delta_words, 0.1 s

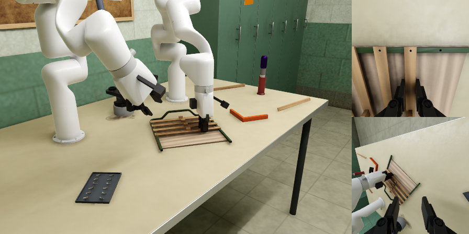R -82 283 831, 39 82 42, -56 58 -60, 44. L 105 476 1102, 0 100 0, 22 0 -98, 19. Camera 512, -1 37 93, 100 2 0

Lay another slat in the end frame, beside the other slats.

R right 0 close 1 L right 0 open 14
